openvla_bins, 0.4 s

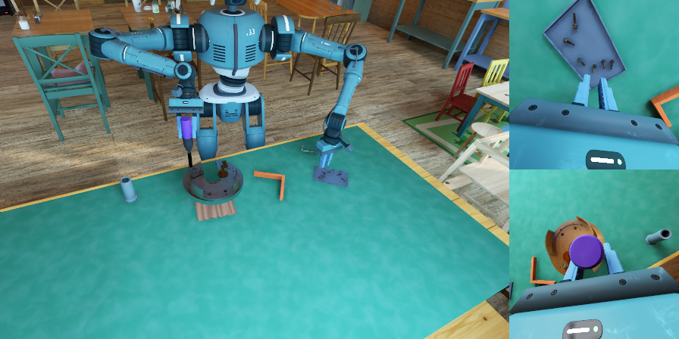R -230 -119 1032, 0 99 11, -99 1 -10, 35. L 301 -27 1298, -6 75 66, -86 29 -41, 17. Base. Camera 876, 6 -75 -66

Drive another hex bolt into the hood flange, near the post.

127 131 131 128 128 128 2 128 128 128 128 128 128 40 128 128 128
